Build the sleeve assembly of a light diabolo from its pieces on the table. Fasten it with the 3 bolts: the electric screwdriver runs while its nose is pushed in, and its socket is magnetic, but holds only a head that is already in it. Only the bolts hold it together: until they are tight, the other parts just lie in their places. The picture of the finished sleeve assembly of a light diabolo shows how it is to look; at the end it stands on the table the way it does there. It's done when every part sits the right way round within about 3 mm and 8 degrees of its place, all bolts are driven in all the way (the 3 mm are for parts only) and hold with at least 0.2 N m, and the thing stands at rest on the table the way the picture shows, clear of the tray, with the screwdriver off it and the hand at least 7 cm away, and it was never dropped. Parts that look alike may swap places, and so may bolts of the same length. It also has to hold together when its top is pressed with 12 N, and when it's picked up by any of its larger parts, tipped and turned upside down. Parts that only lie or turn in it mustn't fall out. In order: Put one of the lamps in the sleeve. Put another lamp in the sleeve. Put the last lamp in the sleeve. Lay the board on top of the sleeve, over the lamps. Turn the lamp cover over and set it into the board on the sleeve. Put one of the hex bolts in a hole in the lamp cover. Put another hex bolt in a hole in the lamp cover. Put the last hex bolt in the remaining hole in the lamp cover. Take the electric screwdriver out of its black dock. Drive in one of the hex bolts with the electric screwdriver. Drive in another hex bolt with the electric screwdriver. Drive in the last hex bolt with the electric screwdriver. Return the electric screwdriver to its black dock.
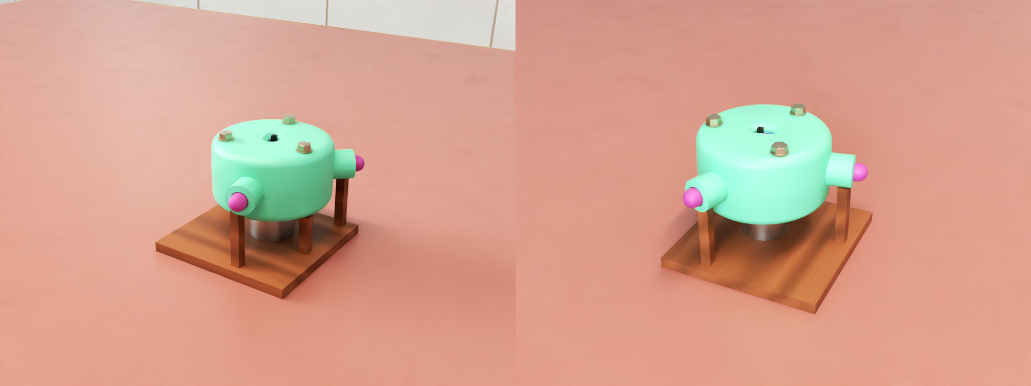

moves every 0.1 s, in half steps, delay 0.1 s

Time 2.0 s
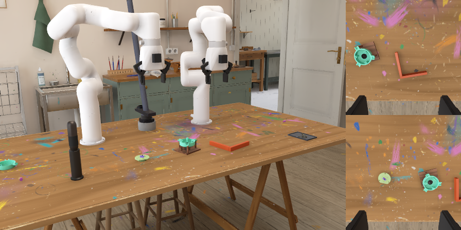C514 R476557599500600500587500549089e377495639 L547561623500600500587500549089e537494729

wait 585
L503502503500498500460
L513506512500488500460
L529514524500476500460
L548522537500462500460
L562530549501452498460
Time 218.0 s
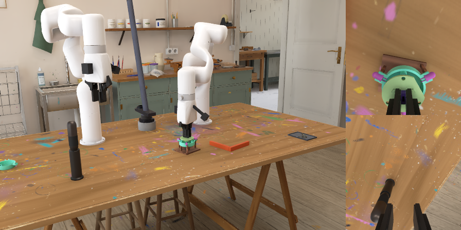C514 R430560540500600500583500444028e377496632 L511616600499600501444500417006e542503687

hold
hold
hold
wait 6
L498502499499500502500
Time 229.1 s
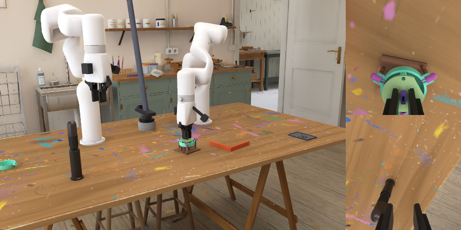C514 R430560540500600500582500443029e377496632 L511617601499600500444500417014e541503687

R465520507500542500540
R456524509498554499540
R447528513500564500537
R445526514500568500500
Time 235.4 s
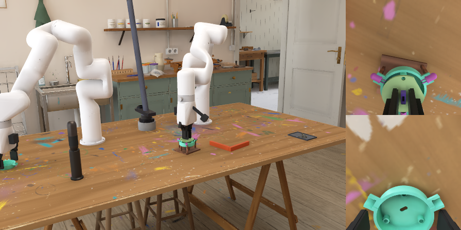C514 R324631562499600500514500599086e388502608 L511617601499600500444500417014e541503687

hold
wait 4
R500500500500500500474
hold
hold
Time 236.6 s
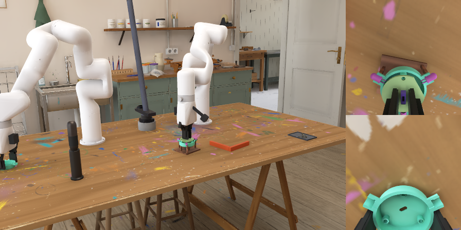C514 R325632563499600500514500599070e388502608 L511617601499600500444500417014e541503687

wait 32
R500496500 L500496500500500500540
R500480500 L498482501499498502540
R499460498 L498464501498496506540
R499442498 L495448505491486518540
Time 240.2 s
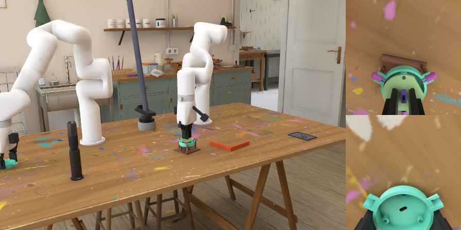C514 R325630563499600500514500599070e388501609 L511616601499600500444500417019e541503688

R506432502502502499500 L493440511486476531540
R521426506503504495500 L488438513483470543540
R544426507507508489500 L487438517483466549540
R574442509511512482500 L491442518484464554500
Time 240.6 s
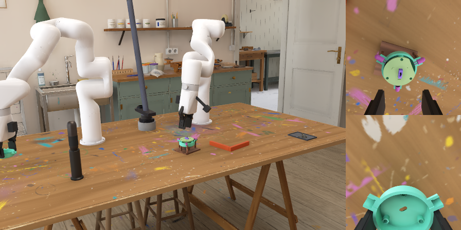C514 R326617563500600500515499599070e387496623 L509604602481598490458483411055e539497700

R601456510516514477500 L491440518485464556500
R618466516519514474500 L489442518489466559500
R619468519519514474500 L485440517492470562500
R617470520519516474500e481504541 L485438519494472563500
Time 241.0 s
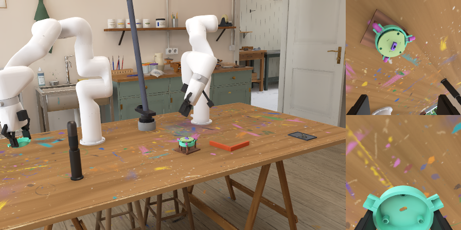C514 R344607565514599509523488597070e381494640 L507592606451582472491464407086e531494716

R615470518519516474500 L487434519496474563500
R615466511519516474500 L487434517499478566500
R614462507521514475500 L488436513501482566500
R614462505521514475500 L490438516501486568500
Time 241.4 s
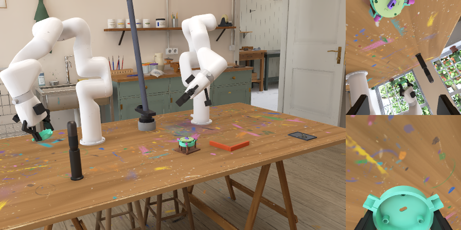C514 R367601568532593518531472591070e378495647 L504578610427554458525464410086e527494725

R613462509523514475500 L491434518503488569500
R610466514523514475500 L493442519504492563500
R608464516523512477500 L492446514504496557500
R608466520523514477500 L493462511503498544500
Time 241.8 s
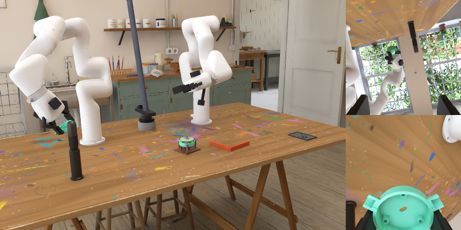C514 R389594570548583528533453582070e379495647 L502566613415519451546482413086e528494727

R612466521525512477500 L496476507503500530500
R617468528525512476500e493502502 L495488505502502517500
R616466532525512477500
R615464536526512478500
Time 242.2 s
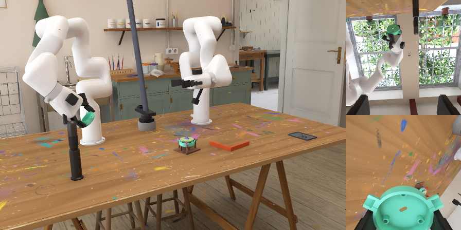C514 R412587575562570536532436570070e378495647 L501560614413500450550495413086e530494725

R614460538526510478500
R610464539526510478500
R609464541526510478500
R607466542528508478500e492502498
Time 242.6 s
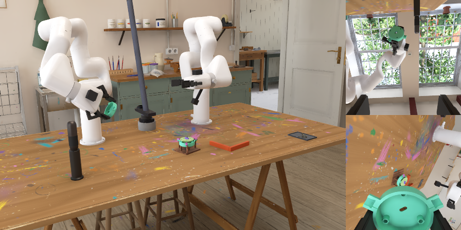C514 R434579582574553542526421555070e377496649 L501560614413499451549495413086e530494725

R602466543528508478500
R602464545528508480500
R602460545528508480500
R602460545528506480500
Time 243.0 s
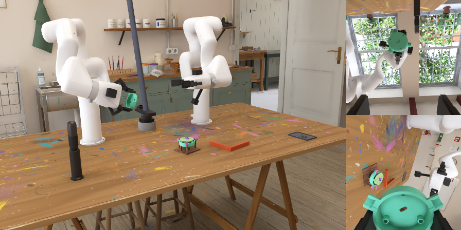C514 R455572591582534547517408537070e376496648 L501560614413499451549495413086e530494724

R607460551528506478500
R601462547528504480500
R596464544527504482500
R584472536522504485500
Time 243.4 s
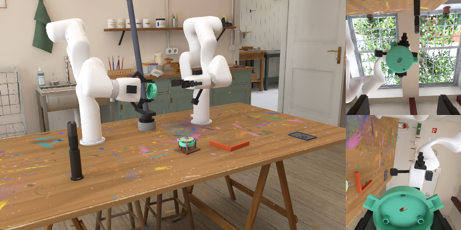C514 R476564600586513549505402518070e378495646 L501560614413499451549495413086e530494724

R573484529517504490500
R556494523510504494500
R542500521505502497500
R522500512
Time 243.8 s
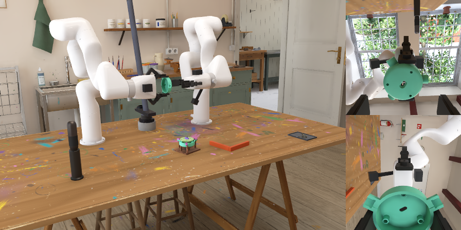C514 R491560607587501549498400505070e383494642 L501560614413499451549495413086e530494725

R507502504
hold
hold
hold
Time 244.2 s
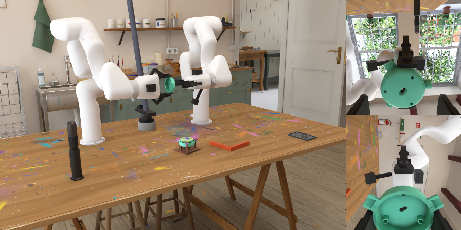C514 R494560609588500548498400505070e384494641 L501560614413499451549495413086e530494725

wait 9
L492502498
L481504493500502500500
L473504491500504500500
L478500490
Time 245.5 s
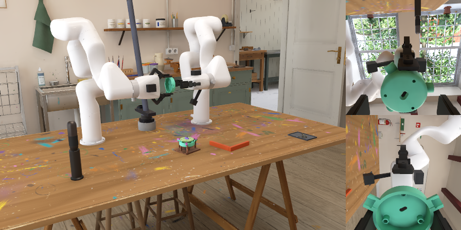C514 R494560608588500548498400505070e384494641 L499560613413499451549495413086e531494724

L484498492
L486500492
L491502494
hold
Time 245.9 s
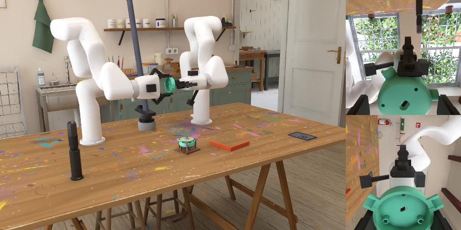C514 R494560608588500548498400505070e384494641 L495560612412499452548495412086e531494722

hold
L500498500500500500474
hold
hold
hold
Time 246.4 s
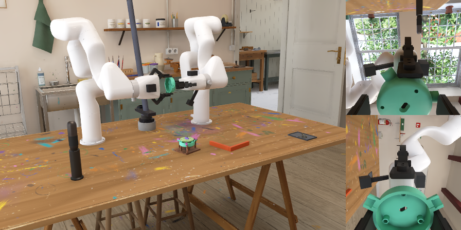C514 R494560608588500548498400505070e384494641 L495560612412499452548495412081e531494722

hold
hold
hold
hold
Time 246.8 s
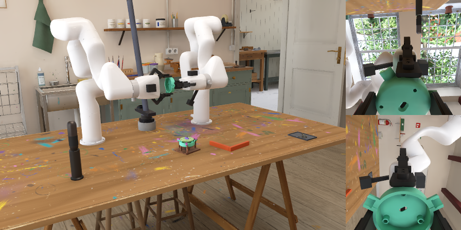C514 R494560609587500548498400505070e384494641 L495560611412499452548495412070e531494722

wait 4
R502500499500500500516
hold
hold
hold
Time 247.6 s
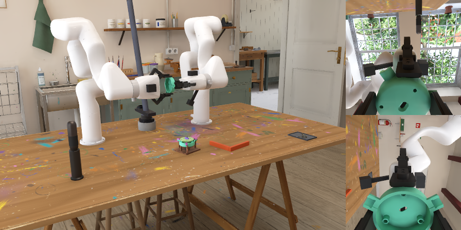C514 R494560609587500549498400505070e384494641 L495560611412499452548495413070e531494722

hold
R500500500
hold
hold
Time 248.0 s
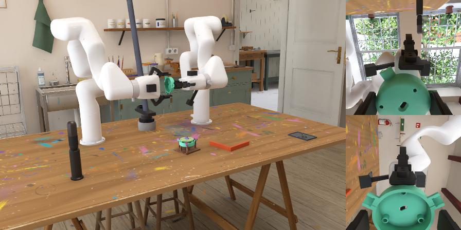C514 R494560608587500549498400505086e384494641 L495560612412499452548495412070e531494722

hold
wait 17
R491498494498500499500 L511502507501500498500
R475498483 L529504516501500496500
R458498464491500504500 L542518513503500482500
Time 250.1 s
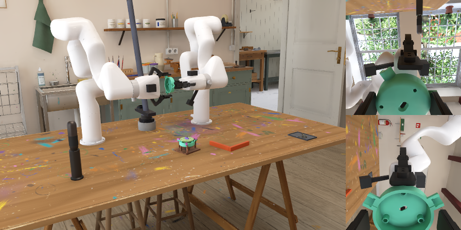C514 R493560608587500549498400505086e384494641 L496560612412500452548495412070e531494722

R442502452480498511500 L545540503508502463500
R436500436464496519500 L533558492510504445500
R433502425450494526500 L523570483513506435500e481502503
R432502414438490531500 L512574478514508429500
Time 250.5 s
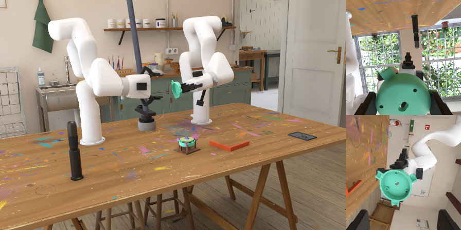C514 R483560599587513548504402518086e380495644 L504568613414521453545488412070e530494725

R432504412437486535500 L510574476515510427500
R431504409437482535500e502500499 L510574476517512426500
R428506411441478536500 L509572475519514428500
R426504412442474539500 L510570476521516429500
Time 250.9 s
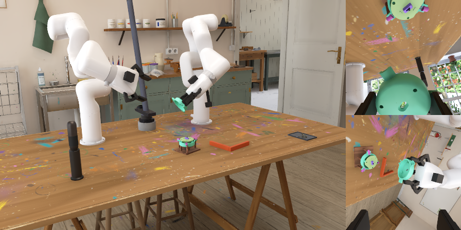C514 R469561582576550542521421557086e378495647 L507583609431563464530479407070e529494721

R424500418446472540500 L512572478520518431500
R424498420450470541500 L510568478521520435500
R428500421454468540500 L508564479522520442500
R430500420456466540500 L507562481521520445500e535524412
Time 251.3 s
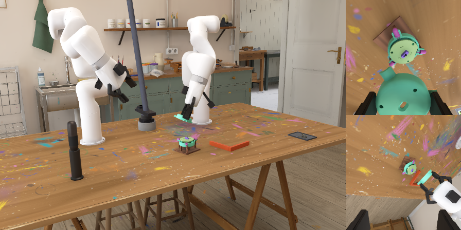C514 R453562565552580529524454586086e381495645 L509598604466592483508485402070e536495709

R429500417459466545500 L508564486518516453500
R434498421464466544500 L508558492515512465500
R444496431468466541500 L505548495509506480500
R449498443474472537500 L497536497
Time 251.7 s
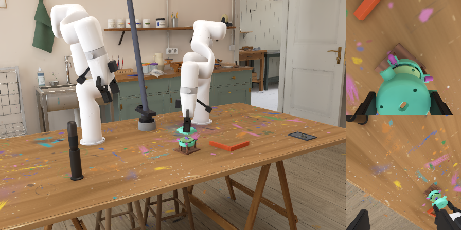C514 R439562549521597512510485598086e386494641 L511610601495600498494498400070e541500693

R468498463483480526500
R480498474489488518500 L498506501
R489498487
hold
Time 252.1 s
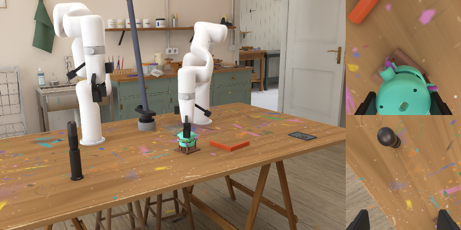C514 R431561540501600501497499600086e389494639 L511615601499600499493499400070e542502689

hold
hold
R502500501
hold
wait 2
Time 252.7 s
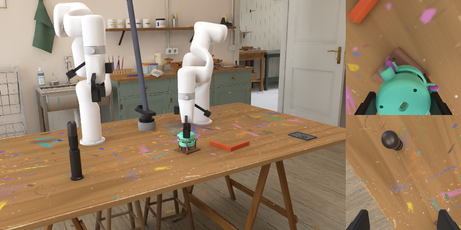C514 R430561540500600500496500600086e389494639 L511615601499600499493499400070e542502689

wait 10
L500500500501500498500
L501502498
L499506496
L502508494
L501506496498502499500
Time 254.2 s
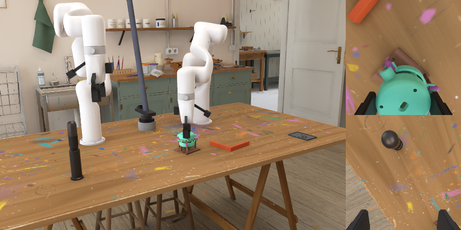C514 R430561540500600500496500600086e389494639 L511615601500600500493500400070e542503688

L501502498
L500502500
L500504500
hold
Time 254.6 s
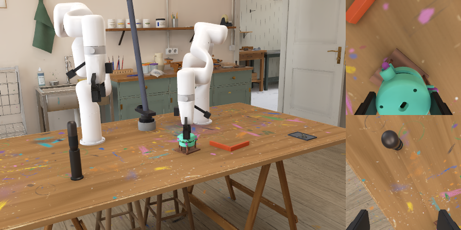C514 R430561540500600500496500600086e389494639 L511616600500600499492499400070e542503687

L501502498504500499500
L501502496506500500500
L501502498506500500500
L500502500
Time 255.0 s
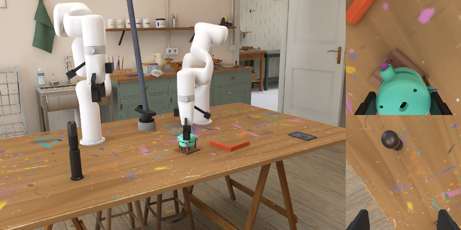C514 R430561540500600500496500600086e389494639 L511617600500600501492501400070e542504686

hold
hold
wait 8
L498502499500498500500
hold
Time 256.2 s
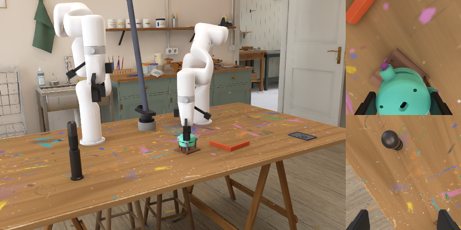C514 R430561540500600500496500600086e389494639 L511617600501600503492503400070e542504685

L499502502
hold
L499502502
L499502502
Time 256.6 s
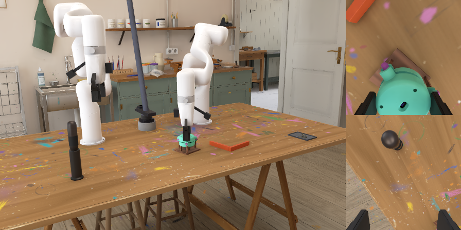C514 R430561540500600500496500600086e389494639 L511617600501600502493502400070e542504685

hold
hold
L499502502
hold
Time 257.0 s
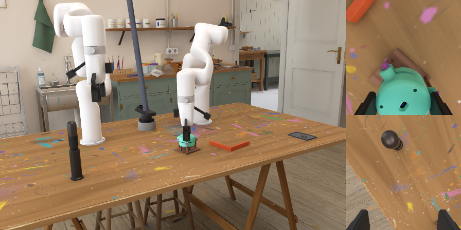C514 R430561540500600500496500600086e389494639 L511618600501600502493502400070e542504685

hold
L499502502500500500500
hold
hold
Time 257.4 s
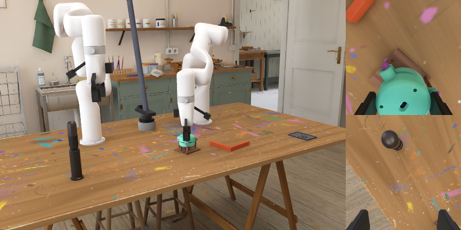C514 R430561540500600500496500600086e389494639 L511618600501600502493502400070e542504686

L500502500500500500500
L500504500498500501500
L500504500496500501500
L502506501
